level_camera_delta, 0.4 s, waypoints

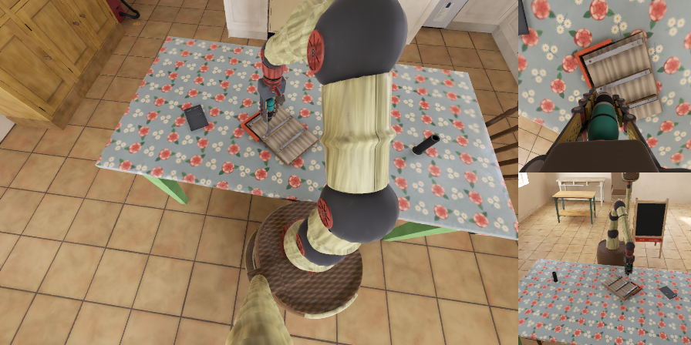R 44 689 580, -1 100 1, 92 1 40, 34. Base. Camera 1623, 0 91 40, 100 0 0

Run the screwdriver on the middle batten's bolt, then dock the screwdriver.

R503502494500500500468 B500500500
